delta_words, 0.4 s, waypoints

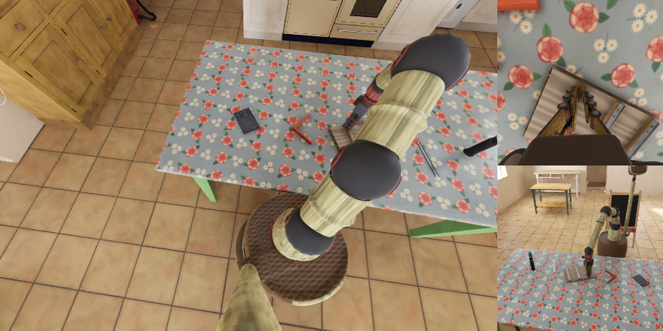R 510 812 584, 0 100 2, 74 -1 67, 11. Base. Camera 1623, 0 91 40, 100 0 0

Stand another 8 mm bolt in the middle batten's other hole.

R left 23 up 17 cw 5 B500500500
